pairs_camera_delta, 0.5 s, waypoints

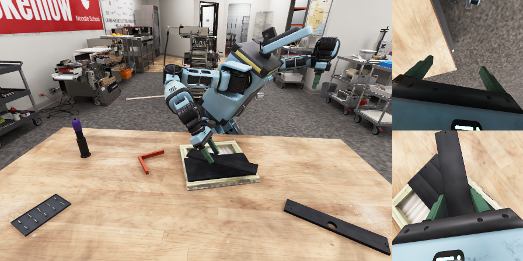R 73 107 843, 52 84 19, -39 43 -81, 59. L 669 -260 1119, -1 88 47, 56 -38 73, 110. Base. Camera 594, 1 -88 -47

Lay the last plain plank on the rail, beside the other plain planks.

R: position x=-27 y=-27 z=+85 rotation rx=+0.4 ry=-29.0 rz=-15.4 grip=-19 | L: position x=+0 y=+0 z=+0 | base forward=+0 left=+0 turn_left=+0.0
